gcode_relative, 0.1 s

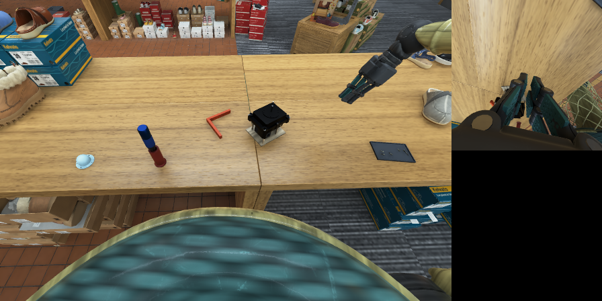R 744 -441 187, -6 40 -91, -99 -16 0, 11. Base. Camera 122 -1 653, 59 4 -81, 6 -100 0

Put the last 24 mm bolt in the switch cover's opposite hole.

G91 G1 X6.6 Y9.7 Z0.3 A0.0 B-0.2 C0.7 S10.6
M100 (base) 2.5 0.0 -1.2
